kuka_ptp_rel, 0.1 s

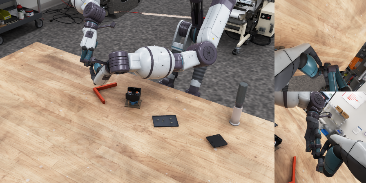R joints 100 58 -90 112 43 -50 44, 757 -206 953, 19 -7 -98, 90 42 15, 5, tips 24 40 133, 27 76 135, 9 55 89. L joints 74 6 -39 63 84 -92 91, 755 -176 950, -53 -85 -5, -17 5 98, 0, tips 21 -43 153, 24 -72 155, 9 -54 93. Torso joints 479. Base. Camera 1772 676 1699, -71 -42 -56, -52 85 3

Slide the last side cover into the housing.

R: GRIP(3.5)
L: GRIP(0.0)
L: SET_index({index_x 1.1, index_y 2.7, index_z 0.2})
